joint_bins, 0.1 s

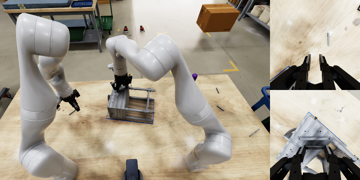R joints 61 42 36 77 -25 68 5, 470 36 167, 0 0 -100, 48 -88 0, 52. L joints 36 33 54 124 -42 45 -82, 399 332 94, -2 -4 -100, 79 62 -4, 24. Camera -84 -5 821, 63 -4 -77, -7 -100 0

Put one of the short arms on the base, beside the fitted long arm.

128 128 128 128 128 128 128 128 128 132 126 131 122 122 126 72
